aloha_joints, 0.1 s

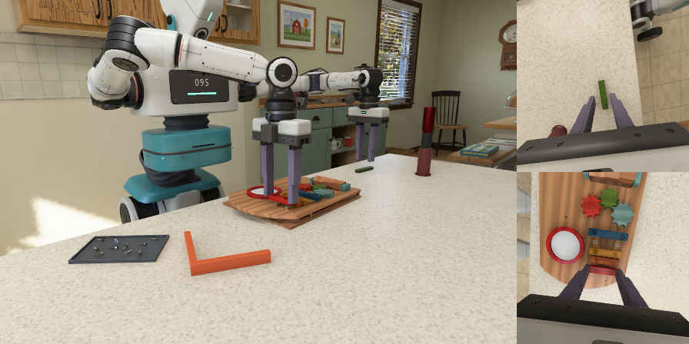R joints 107 11 -113 72 -67 77 -38, 530 -49 55, 0 0 -100, 100 5 0, 62. L joints 100 76 -99 95 -87 91 -75, 434 454 50, 0 0 -100, -100 7 0, 36. Torso joints 225. Base. Camera 1026 -543 283, -73 63 -25, 66 75 -2
[1.751, 1.318, -1.727, 1.665, -1.523, 1.589, -1.303, 0.28, 1.868, 0.186, -1.976, 1.253, -1.173, 1.349, -0.656, 0.49, 0.225, 0.000, 0.000, 0.000]

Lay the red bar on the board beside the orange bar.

[1.751, 1.318, -1.727, 1.664, -1.523, 1.589, -1.303, 0.28, 1.858, 0.185, -1.980, 1.255, -1.180, 1.339, -0.654, 0.45, 0.225, 0.000, 0.000, 0.000]
